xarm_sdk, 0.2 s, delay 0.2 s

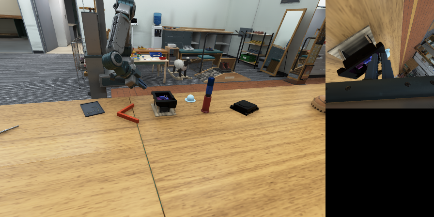R 109 -494 132, 69 27 -67, 15 85 50, 6. Base. Camera -70 -1334 458, 29 83 -47, 95 -30 6
arm.set_servo_cartesian([109.2, -493.7, 132.3, 143.2, 33.2, 147.5])
arm.set_gripper_position(48)
base.move(0.0, 0.0, 0.0)

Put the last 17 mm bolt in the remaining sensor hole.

arm.set_servo_cartesian([150.9, -507.9, 125.0, 163.8, 39.9, 184.8])
arm.set_gripper_position(26)
base.move(-0.3, 0.0, 0.0)
